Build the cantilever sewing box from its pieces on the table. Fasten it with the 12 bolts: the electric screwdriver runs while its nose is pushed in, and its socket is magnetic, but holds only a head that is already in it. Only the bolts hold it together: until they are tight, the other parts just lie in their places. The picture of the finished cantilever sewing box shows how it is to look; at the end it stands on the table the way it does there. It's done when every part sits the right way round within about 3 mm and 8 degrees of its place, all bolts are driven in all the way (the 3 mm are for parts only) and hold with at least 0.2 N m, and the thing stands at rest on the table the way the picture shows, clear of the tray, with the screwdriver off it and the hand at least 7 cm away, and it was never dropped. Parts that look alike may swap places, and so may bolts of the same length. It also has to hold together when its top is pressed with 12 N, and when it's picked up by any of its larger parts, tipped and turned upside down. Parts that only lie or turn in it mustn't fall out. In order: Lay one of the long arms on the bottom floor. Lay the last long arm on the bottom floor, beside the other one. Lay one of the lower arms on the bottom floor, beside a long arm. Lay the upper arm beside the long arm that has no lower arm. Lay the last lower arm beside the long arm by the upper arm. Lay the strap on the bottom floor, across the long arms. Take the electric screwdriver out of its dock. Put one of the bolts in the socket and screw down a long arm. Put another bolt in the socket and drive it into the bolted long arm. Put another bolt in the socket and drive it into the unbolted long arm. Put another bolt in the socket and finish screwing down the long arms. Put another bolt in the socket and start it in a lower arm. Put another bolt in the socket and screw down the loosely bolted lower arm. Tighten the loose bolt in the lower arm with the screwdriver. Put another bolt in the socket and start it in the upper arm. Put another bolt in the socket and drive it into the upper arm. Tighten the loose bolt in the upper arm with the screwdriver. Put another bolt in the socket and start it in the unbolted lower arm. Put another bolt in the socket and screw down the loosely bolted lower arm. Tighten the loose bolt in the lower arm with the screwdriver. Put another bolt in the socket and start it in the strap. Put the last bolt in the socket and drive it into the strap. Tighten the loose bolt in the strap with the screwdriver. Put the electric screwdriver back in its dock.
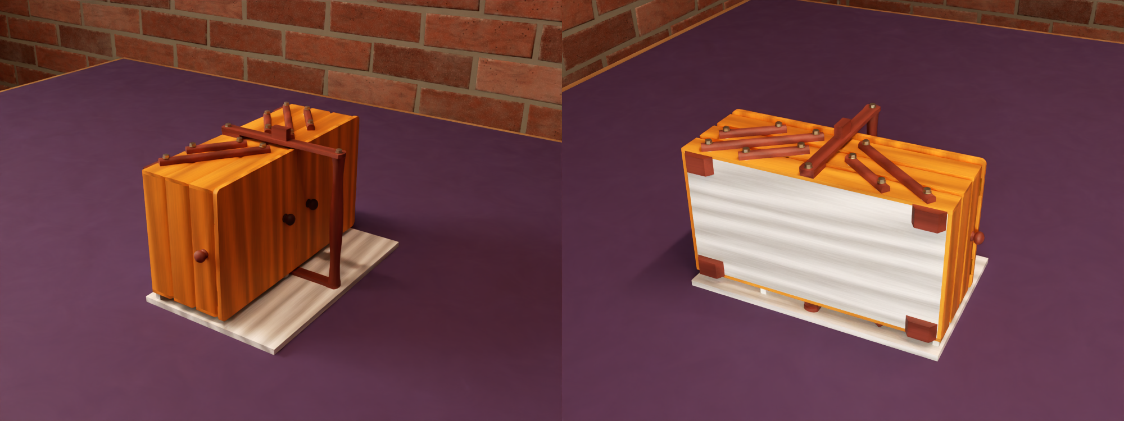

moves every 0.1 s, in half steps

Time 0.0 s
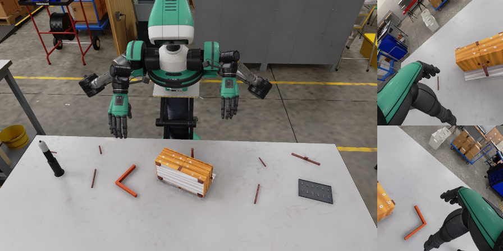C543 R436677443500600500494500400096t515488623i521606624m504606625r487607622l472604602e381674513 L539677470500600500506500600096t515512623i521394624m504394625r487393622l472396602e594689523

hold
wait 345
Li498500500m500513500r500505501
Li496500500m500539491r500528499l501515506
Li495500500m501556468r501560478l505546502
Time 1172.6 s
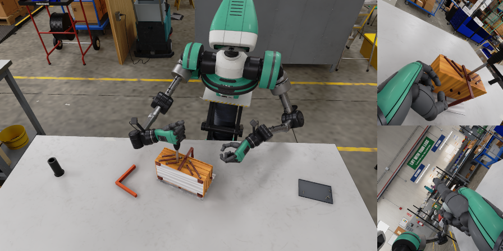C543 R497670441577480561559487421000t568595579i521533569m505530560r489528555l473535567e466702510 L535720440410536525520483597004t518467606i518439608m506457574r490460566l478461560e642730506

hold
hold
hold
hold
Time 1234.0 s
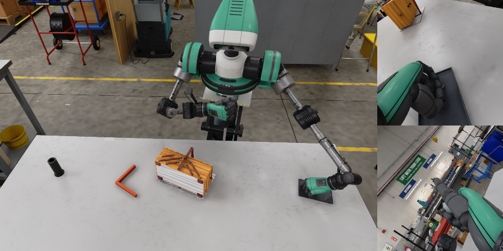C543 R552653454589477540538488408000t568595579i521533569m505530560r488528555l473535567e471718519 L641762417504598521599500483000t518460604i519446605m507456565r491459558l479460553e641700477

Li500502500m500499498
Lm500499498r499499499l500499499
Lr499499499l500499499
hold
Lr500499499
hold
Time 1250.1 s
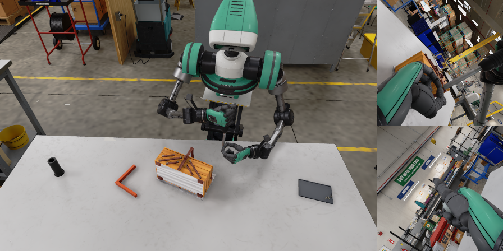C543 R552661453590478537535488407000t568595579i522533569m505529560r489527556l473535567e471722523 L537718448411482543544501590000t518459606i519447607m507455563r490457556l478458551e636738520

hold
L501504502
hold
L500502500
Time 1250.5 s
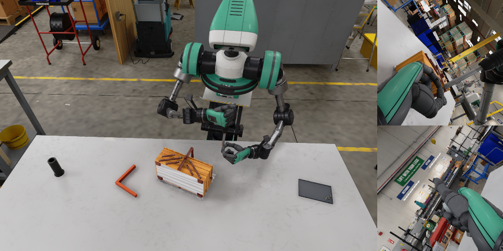C543 R551661453590477537535488407000t568595579i522533569m505529560r489527556l473535567e471722524 L537718448411482543544501590000t519460606i519447607m507455563r490457556l478458551e635738520

Lt500495497
hold
hold
hold
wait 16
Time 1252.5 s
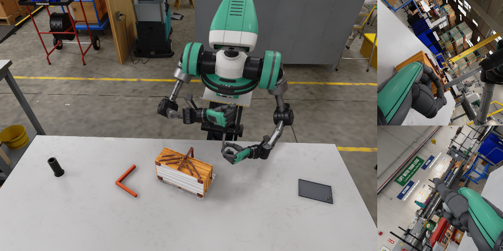C543 R551661453590477537535488407000t568595579i522533569m505529560r489527556l473535567e471722524 L537718448411482543544501590000t519460606i519447607m507455563r490457556l478458551e635738520

hold
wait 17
Ri500502499m500502500r500502500l500501500 Lt500496497
Ri500502500m500502501r500502502 Lt500498499i500502499
Ri500502499r500502501 Lt500501500i500499500
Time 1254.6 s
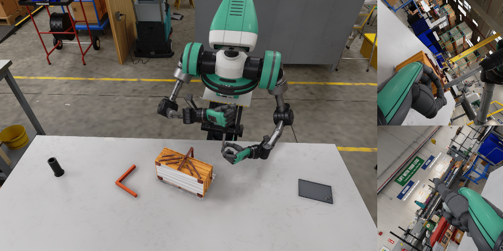C543 R551661453590478537535488407000t567594580i521534571m505530561r489528557l473535568e471722524 L537718448411482543544501590000t519460606i519447607m507455563r490457556l478458551e635738520

Rm500502499r500502500
Lt500502500i500498500
Rr500502499l500501498 Lt500503500i500497500
Ri501500491m500503495r500501493l500500494 Lt500504500i499496500
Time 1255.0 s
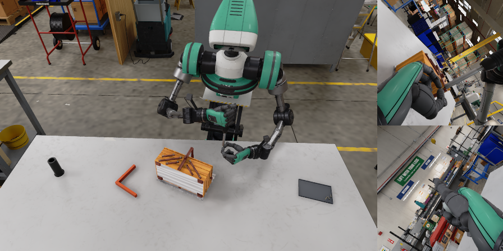C543 R551661453590478537535488407000t567594580i521534571m505530562r489528558l473536569e471721523 L537718448411482543544500590000t519462606i519444607m507455563r490457556l478458551e635738520

Lt499505500i499495500m500501505r500500503l501502502
Lm500501506r500501504l501503503
Ri500501494r500502495 Lm500500506r500502507l501502506
Lt500501501i500499501m500500506r500501504l500501505
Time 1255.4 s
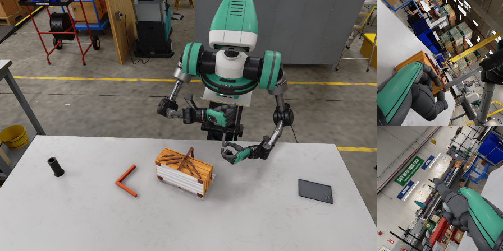C543 R551661453590478537535488407000t567595579i522533568m505530559r489527555l473534567e471721523 L537718448411482543544500590004t518466606i518440607m507456569r490459562l479461556e635738520

R500490500 L508500498m500500502r500499503
R502480499 L517502494m500500502r500500502l500500502
R492478491 L520508478496498493500m499500502r500500502l500500502
R476482480 L515512460492496484500m499500503
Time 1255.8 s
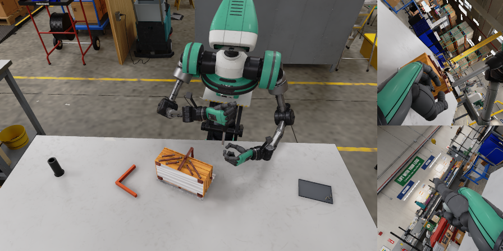C543 R550658452590478537535488407000t567595579i521533568m505530559r489527555l473534567e471720522 L540720445411486542543501590004t518467607i518439608m506456572r490459564l479461559e636737520

R454490460 L502516438486494473500m500500502r500501501
R440498445 L488522423481490462500r500501501e517464424
R430504440 L479524417479486454500m500500501
R427506439498500501500 L479524417478486453500
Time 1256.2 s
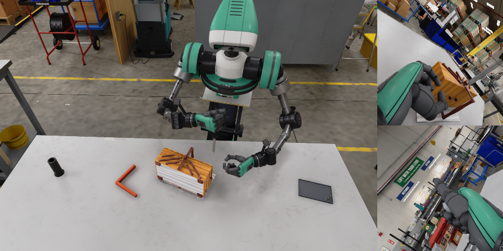C543 R538658440590478537535488407000t567595579i521533568m505530559r489527555l473534566e471716518 L538726429408516536537502593004t518467607i518439608m506456574r490460566l479461559e639731505

R427504439 L479520424480486456500
R427504439 L481518432480486460500
R430504440498502501500 L486514447484490470500
R433506440 L490510464489494479500
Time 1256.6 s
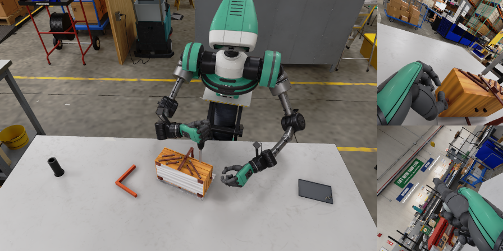C543 R522660427590478537535487407000t567595580i521533568m505530559r489527555l473534566e472709511 L534730415413542526531505595004t518467607i518439608m506456574r490460566l479461559e637724493

R447508453498500501500 L492506484494496487500
R464510468 L497502495
R481514484
R494518494
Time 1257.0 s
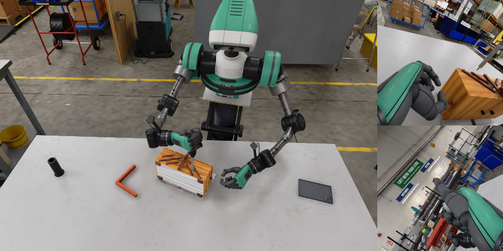C543 R516662421590478537535487407000t567595580i521533568m505530559r489527555l473534566e473701506 L534731414414546524530505595004t518467607i518439608m506456574r490460566l479461559e636722491

R499514498
hold
hold
hold
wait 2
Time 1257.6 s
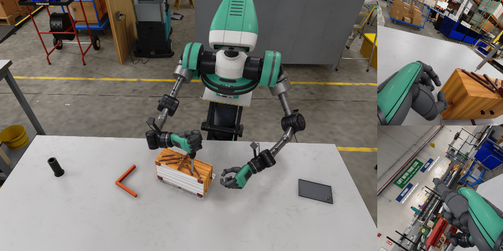C543 R516664421590478537535487407000t567595580i521533568m505530559r489527555l473534566e474702506 L534731414414546524530505595004t518467607i518439608m506456574r490460566l479461559e636722491

hold
hold
hold
hold
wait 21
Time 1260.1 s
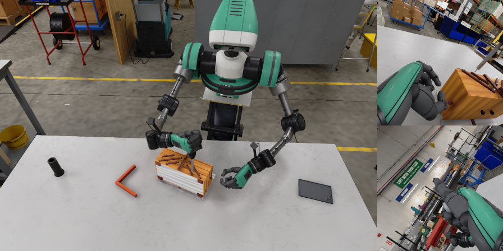C543 R516664421590478537535487407000t567595580i521533568m505530559r489527555l473534566e474702506 L534731414414546524530505595004t518467607i518439608m506456574r490460566l479461559e636722491

hold
hold
hold
hold
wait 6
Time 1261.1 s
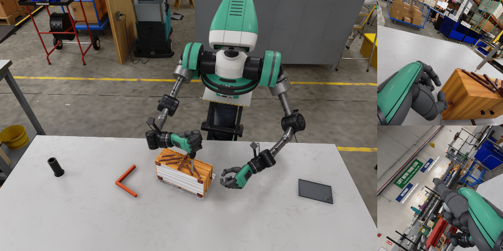C543 R516664421590478537535487407000t567595580i521533568m505530559r489527555l473534566e474702506 L534731414414546524530505595004t518467607i518439608m506456574r490460566l479461559e636722491

hold
hold
hold
hold
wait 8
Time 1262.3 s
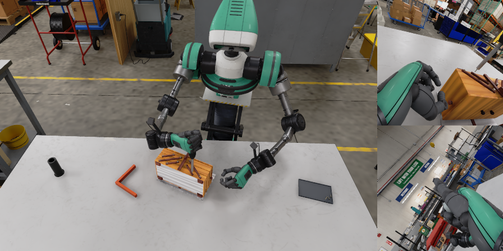C543 R516664421590478537535487407000t567595580i521533568m505530559r489527555l473534566e474702506 L534731414414546524530505595004t518467607i518439608m506456574r490460566l479461559e636722491

hold
hold
hold
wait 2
R499500503
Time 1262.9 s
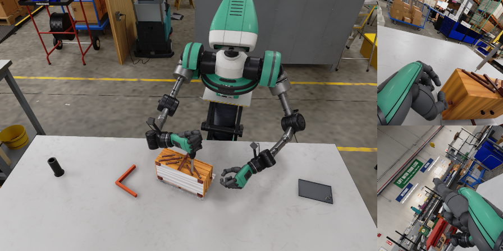C543 R516664421590478537535487407000t567595580i521533568m505530559r489527555l473534566e474702506 L534731414414546524530505595004t518467607i518439608m506456574r490460566l479461559e636722491

hold
R500500500
R500500500
hold
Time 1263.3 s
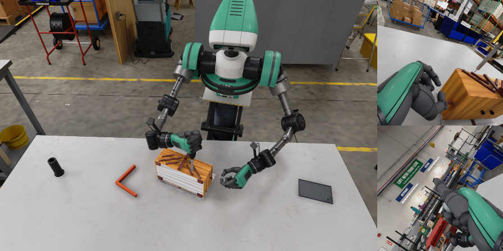C543 R515665421590478537535487407000t567595580i521533568m505530559r489527555l473534566e474702506 L534731414414546524530505595004t518467607i518439608m506456574r490460566l479461559e636722491

hold
hold
hold
hold
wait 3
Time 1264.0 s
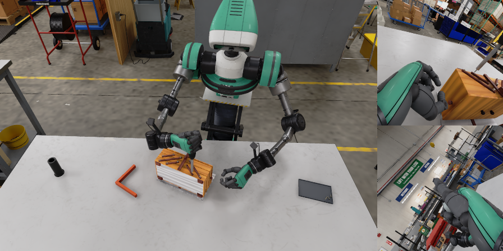C543 R515665421590478537535487407000t567595580i521533568m505530559r489527555l473534566e474702506 L534731414414546524530505595004t518467607i518439608m506456574r490460566l479461559e636722491

hold
hold
hold
hold
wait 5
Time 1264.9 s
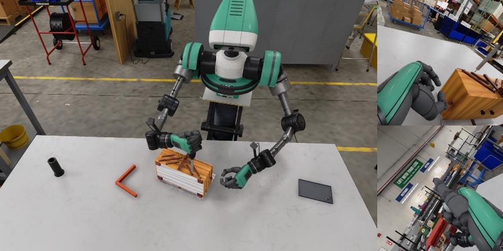C543 R515665421590478537535487407000t567595580i521533568m505530559r489527555l473534566e474702506 L534731414414546524530505595004t518467607i518439608m506456574r490460566l479461559e636722491

hold
hold
hold
hold
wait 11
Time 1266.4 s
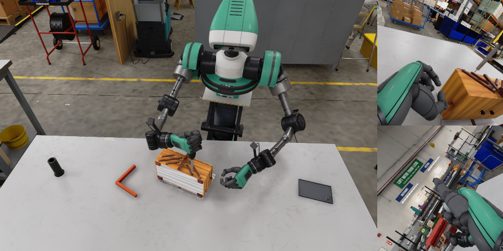C543 R515665421590478537535487407000t567595580i521533568m505530559r489527555l473534566e474702506 L534731414414546524530505595004t518467607i518439608m506456574r490460566l479461559e636722491

hold
hold
hold
hold
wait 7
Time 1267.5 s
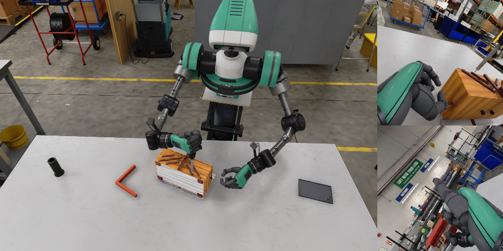C543 R515665421590478537535487407000t567595580i521533568m505530559r489527555l473534566e474702506 L534731414414546524530505595004t518467607i518439608m506456574r490460566l479461559e636722491

hold
hold
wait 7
R501500502
R501504502
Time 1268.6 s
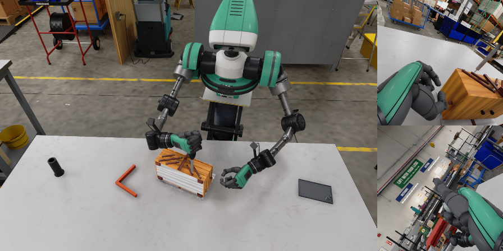C543 R515665421590478537535487407000t567595580i521533568m505530559r489527555l473534566e474702506 L534731414414546524530505595004t518467607i518439608m506456574r490460566l479461559e636722491

R500506500
hold
hold
R502498503
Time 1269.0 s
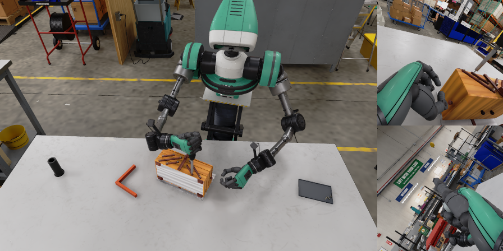C543 R515666420590478537535487407000t567595580i521533568m505530559r489527555l473534566e474702506 L534731414414546524530505595004t518467607i518439608m506456574r490460566l479461559e636722491

hold
hold
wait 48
R500500500
R500502500
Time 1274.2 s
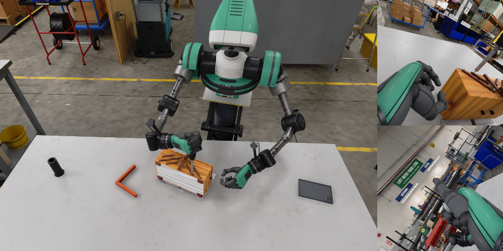C543 R515666421590478537535487407000t567595580i521533568m505530559r489527555l473534566e474702506 L534731414414546524530505595004t518467607i518439608m506456574r490460566l479461559e636722491

R501502502
R501502502
hold
R499502503
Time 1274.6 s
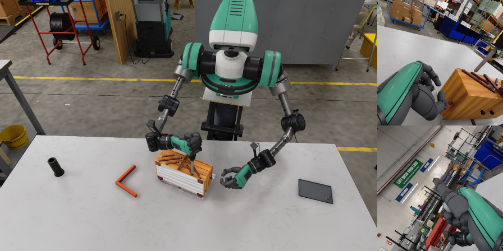C543 R515667420590478537535487407000t567595580i521533568m505530559r489527555l473534566e474703506 L534731414414546524530505595004t518467607i518439608m506456574r490460566l479461559e636722491

Re493498504
R501500502
R500500500
hold
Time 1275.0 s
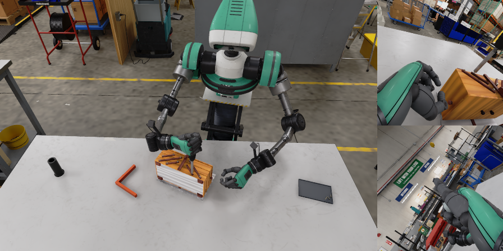C543 R515667421590478537535487407000t567595579i521533568m505530559r489527555l473534566e474702507 L534731414414546524530505595004t518467607i518439608m506456574r490460566l479461559e636722491

hold
hold
hold
hold
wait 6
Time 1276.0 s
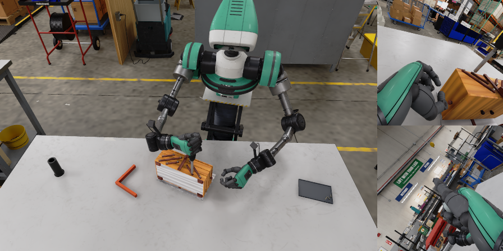C543 R515667421590478537535487407000t567595579i521533568m505530559r489527555l473534566e474702507 L534731414414546524530505595004t518467607i518439608m506456574r490460566l479461559e636722491

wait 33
R500502500
R501504502
R501508502
R500510500
